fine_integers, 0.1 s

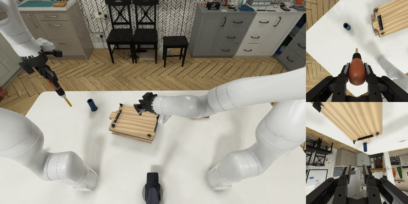R 340 60 1051, 52 62 -59, -77 64 1, 30. L 380 441 1161, -2 -1 -100, -57 -82 2, 34. Camera -84 -1 1581, 63 -1 -77, -1 -100 0
34015,5967,105051,-9463,20356,4883,2982,38010,44086,116119,29826,-9365,-227,3379

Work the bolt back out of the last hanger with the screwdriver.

34014,5965,105055,-9457,20352,4877,2982,38007,44091,116209,29827,-9355,-237,0
